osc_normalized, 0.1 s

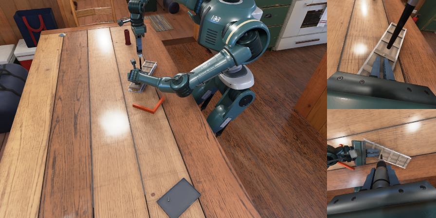R 427 -203 236, 0 0 -100, 5 -100 0, 30. L 443 -177 42, -21 -77 -61, -97 26 1, 10. Base. Camera 584 914 822, -18 -70 -69, -97 26 0

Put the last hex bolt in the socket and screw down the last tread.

[0.000, 0.000, 0.000, 0.000, 0.000, 0.000, 1.00, 0.000, 0.000, 0.000, 0.000, 0.000, 0.000, 0.82, 0.000, 0.000, 0.000]
